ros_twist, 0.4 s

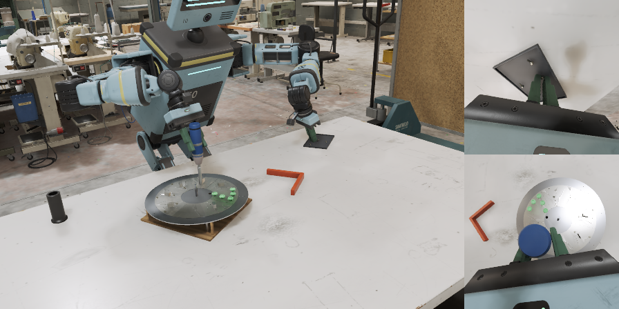R 539 -340 186, 51 0 -86, 0 -100 0, 34. L 509 273 18, 11 31 -94, -95 30 -1, 6. Base. Camera 1489 -1026 645, -69 60 -39, 67 74 -6

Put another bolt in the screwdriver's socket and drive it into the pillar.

right_twist: {linear: {x: 0.001, y: 0.001, z: -0.003}, angular: {x: 0.00, y: 0.00, z: 0.00}}
right_gripper: {position: 0.000}
left_twist: {linear: {x: 0.000, y: 0.000, z: 0.000}, angular: {x: 0.00, y: 0.00, z: 0.00}}
left_gripper: {position: 0.007}
cmd_vel: {linear: {x: 0.000, y: 0.000}, angular: {z: 0.000}}
